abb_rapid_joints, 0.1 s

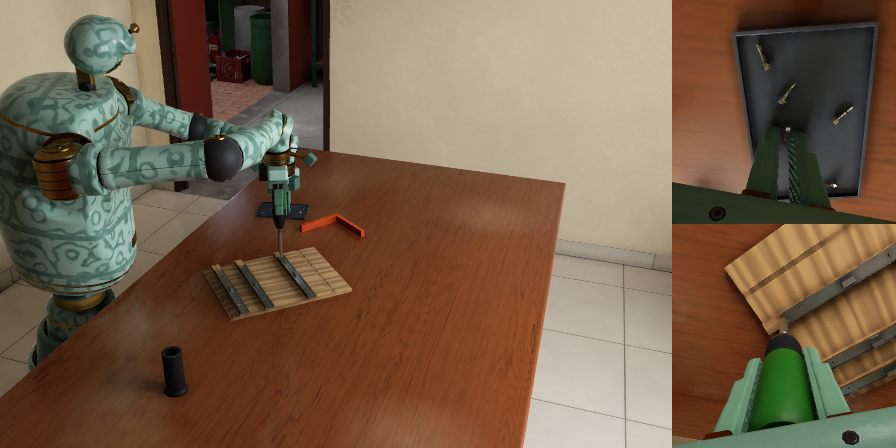R joints 106 8 -98 80 126 -100 102, 520 10 165, 1 1 -100, 1 -100 -1, 34. L joints 60 42 -55 85 97 -112 39, 542 299 15, 0 0 -100, 51 86 0, 10. Torso joints 261. Base. Camera 504 -1623 937, 9 89 -45, 100 -10 1
T_ROB_R: MoveAbsJ [105.8,7.5,-98.0,79.8,126.5,-100.2,102.2], vmax, fine, tool0;
T_ROB_R: g_MoveTo 33.7;
T_ROB_L: MoveAbsJ [59.7,42.4,-54.7,85.1,97.1,-111.8,38.6], vmax, fine, tool0;
T_ROB_L: g_MoveTo 9.8;
Set_torso [261.3];
Set_base [0.0,0.0,0.0];

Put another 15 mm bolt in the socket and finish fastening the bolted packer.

T_ROB_R: MoveAbsJ [105.9,7.0,-98.1,79.0,126.7,-100.5,102.1], vmax, fine, tool0;
T_ROB_R: g_MoveTo 0.0;
T_ROB_L: g_MoveTo 9.9;
